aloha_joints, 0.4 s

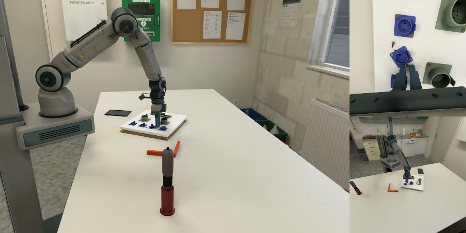R joints 38 49 27 111 -43 30 -112, 511 -134 48, 0 0 -100, 75 66 0, 7. Torso joints 546. Base. Camera -253 -1186 569, 60 72 -34, 77 -64 2
[0.662, 0.854, 0.473, 1.945, -0.755, 0.525, -1.953, 0.07, 0.546, 0.000, 0.000, 0.000]

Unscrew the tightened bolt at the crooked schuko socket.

[0.761, 0.908, 0.617, 1.937, -0.919, 0.607, -2.467, 0.06, 0.546, 0.000, 0.000, 0.000]
